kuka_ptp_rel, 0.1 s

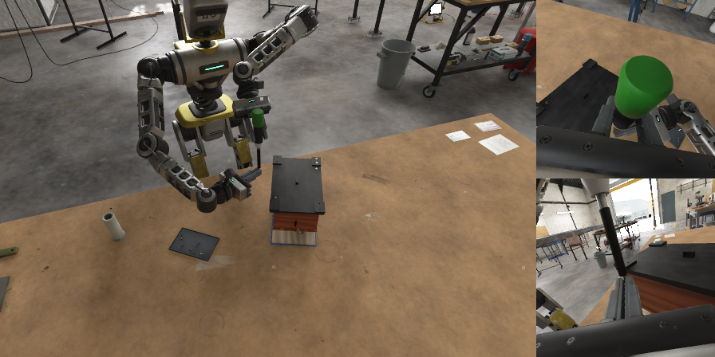R joints 58 21 -58 49 -37 84 -95, 517 -29 192, -25 96 -7, 97 25 0, 2. L joints 128 13 -114 106 -114 61 95, 522 -22 345, 78 -14 -61, -17 -98 0, 29. Torso joints 396. Base. Camera 1238 -380 960, -62 34 -71, 48 88 0

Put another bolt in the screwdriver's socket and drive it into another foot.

R: GRIP(3.3)
L: PTP_REL {A1 -0.12, A2 0.04, A3 -0.09, A4 0.29, A5 -0.33, A6 0.06, A7 0.35}
L: GRIP(0.2)
